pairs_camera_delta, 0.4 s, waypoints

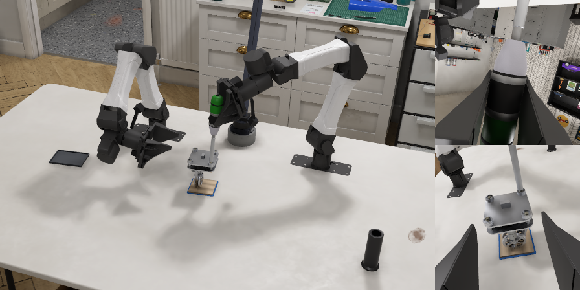R -140 -14 1881, 95 32 -6, -22 51 -83, 75. L -7 -70 1788, -86 49 -16, 42 50 -76, 35. Camera 1150, 2 -85 -53

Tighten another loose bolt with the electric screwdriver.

R: position x=+0 y=+0 z=+0 | L: position x=-8 y=+2 z=-4 rotation rx=+1.7 ry=+1.6 rz=-3.1 grip=-10
